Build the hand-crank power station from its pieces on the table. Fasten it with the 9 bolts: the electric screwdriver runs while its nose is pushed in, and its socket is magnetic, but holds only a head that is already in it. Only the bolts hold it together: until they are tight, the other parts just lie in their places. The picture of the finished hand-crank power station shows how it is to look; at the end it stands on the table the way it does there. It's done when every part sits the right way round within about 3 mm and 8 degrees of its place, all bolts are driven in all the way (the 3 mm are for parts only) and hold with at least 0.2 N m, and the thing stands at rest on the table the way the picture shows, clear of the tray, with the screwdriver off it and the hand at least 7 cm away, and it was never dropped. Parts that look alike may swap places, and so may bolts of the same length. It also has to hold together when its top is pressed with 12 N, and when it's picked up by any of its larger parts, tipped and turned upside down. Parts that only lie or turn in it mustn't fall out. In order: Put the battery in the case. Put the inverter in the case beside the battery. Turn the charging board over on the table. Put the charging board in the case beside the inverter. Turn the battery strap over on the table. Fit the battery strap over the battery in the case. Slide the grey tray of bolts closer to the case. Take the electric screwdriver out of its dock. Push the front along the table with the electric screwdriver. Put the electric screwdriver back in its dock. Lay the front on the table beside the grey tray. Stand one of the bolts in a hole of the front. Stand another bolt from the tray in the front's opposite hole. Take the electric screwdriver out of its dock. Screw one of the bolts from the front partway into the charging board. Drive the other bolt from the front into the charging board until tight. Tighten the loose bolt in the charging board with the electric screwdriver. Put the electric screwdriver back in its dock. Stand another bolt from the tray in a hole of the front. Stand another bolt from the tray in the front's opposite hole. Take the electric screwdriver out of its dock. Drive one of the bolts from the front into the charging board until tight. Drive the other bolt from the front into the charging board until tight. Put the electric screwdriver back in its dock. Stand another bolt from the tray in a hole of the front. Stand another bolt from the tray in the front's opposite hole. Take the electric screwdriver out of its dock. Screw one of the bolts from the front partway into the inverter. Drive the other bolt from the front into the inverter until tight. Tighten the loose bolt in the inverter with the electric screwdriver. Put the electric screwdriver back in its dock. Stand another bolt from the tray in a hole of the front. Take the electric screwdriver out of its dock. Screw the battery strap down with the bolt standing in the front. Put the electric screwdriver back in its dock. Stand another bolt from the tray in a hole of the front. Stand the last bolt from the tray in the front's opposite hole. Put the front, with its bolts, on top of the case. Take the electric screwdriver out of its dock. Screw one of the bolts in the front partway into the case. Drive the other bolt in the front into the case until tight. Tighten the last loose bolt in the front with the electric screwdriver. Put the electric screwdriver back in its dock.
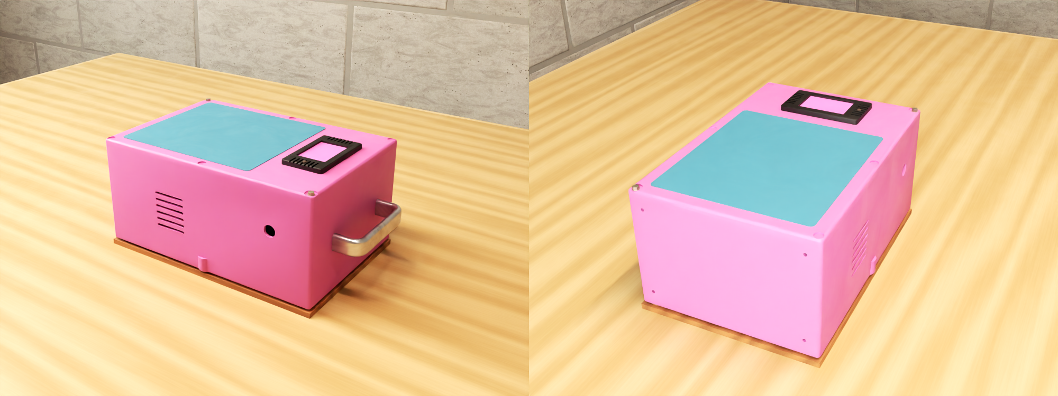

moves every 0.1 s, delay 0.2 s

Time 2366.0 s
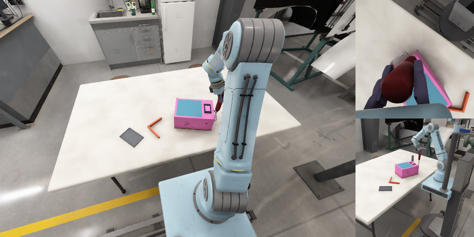C551 R560627379538590478451499413034e539532325

R500504500
R500504500
hold
hold
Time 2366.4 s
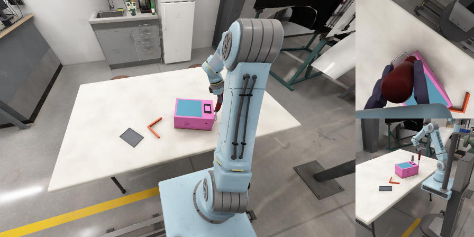C551 R560627379538590478451499413034e539532325

hold
hold
R500504500
hold
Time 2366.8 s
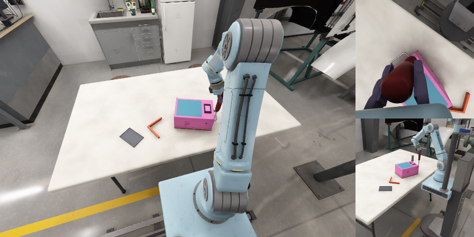C551 R560627379538590478451499413034e539532325

hold
hold
hold
R500501500
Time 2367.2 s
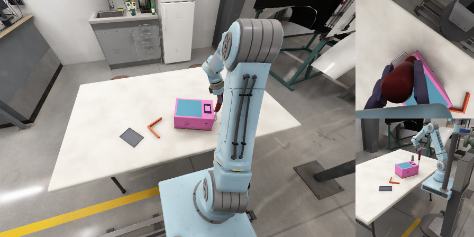C551 R560627379538590478451499413034e539533326

R500499500
R500498500
hold
R500500500
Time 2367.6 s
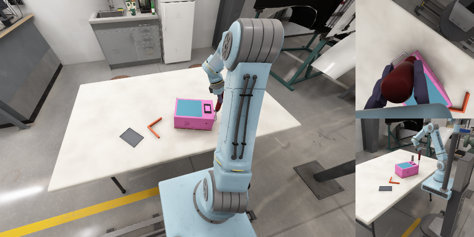C551 R560627379538590478451499413034e539532325

hold
hold
hold
hold
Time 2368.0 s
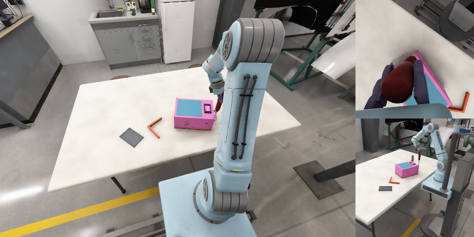C551 R560627379538590478451499413034e539532325

hold
hold
hold
hold
hold
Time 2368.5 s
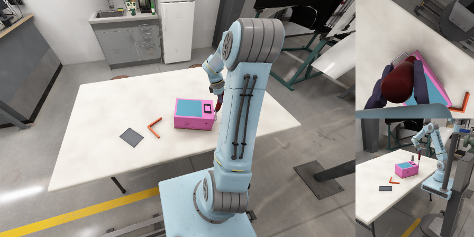C551 R560627379538590478451499413034e539532325

hold
hold
hold
hold
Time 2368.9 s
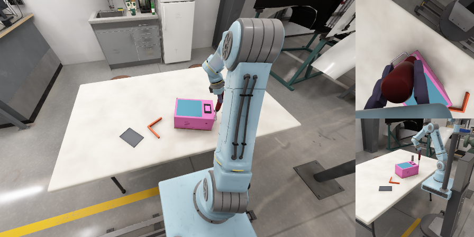C551 R560627379538590478451499413034e539532325

hold
hold
hold
hold
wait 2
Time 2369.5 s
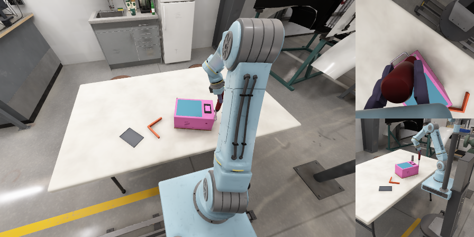C551 R560627379538590478451499413034e539532325

hold
hold
hold
hold
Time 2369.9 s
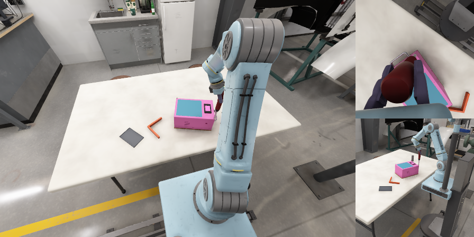C551 R560627379538590478451499413034e539532325

hold
hold
hold
hold
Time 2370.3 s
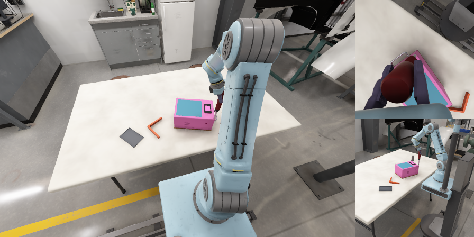C551 R560627379538590478451499413034e539532325

hold
hold
hold
hold
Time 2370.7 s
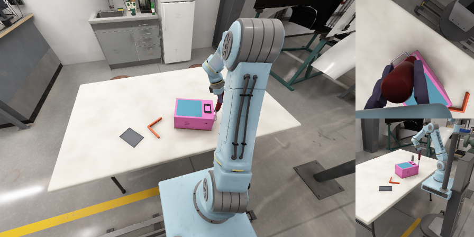C551 R560627379538590478451499413034e539532325

hold
hold
hold
hold
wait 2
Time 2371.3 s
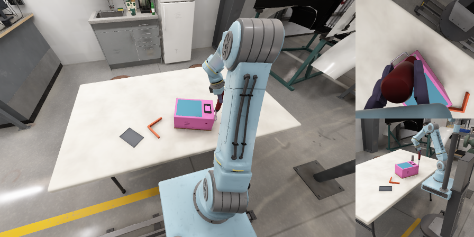C551 R560627379538590478451499413034e539532325

hold
hold
hold
hold
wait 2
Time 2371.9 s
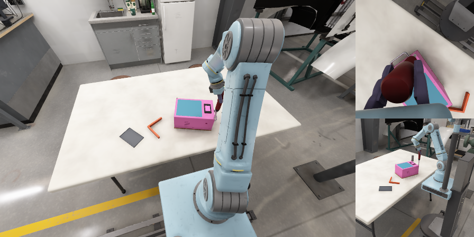C551 R560627379538590478451499413034e539532325

hold
hold
R500499500
R500496500
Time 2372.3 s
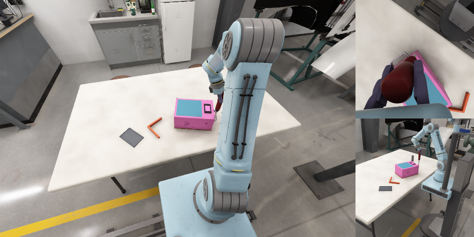C551 R560627379538590478451499413034e539532325

R500494500
R500493500
R500494500
R500496500
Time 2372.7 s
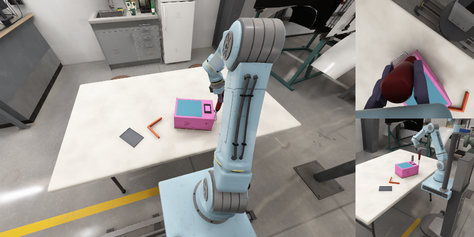C551 R560625379538590478451499413034e539532324

R500497500
R500497501
R500496501
R500496500
